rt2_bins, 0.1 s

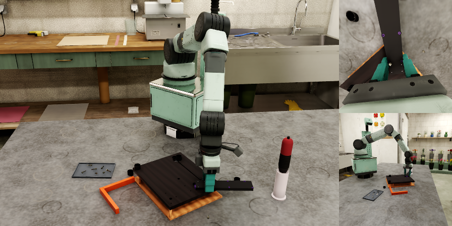R 366 376 63, -1 -1 -100, 75 66 -1, 41. Camera 1141 840 712, -71 -58 -40, -63 78 0

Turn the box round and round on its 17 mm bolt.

0 127 128 128 128 127 140 252
